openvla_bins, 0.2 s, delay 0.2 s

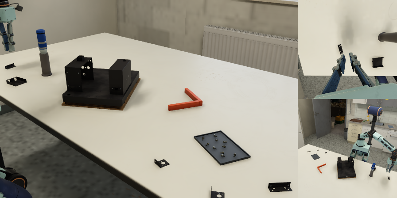R -654 -246 1487, 0 91 41, 89 19 -42, 18. Base. Camera 514, 0 -91 -42

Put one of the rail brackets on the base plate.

121 133 137 128 130 129 28 128 128 128
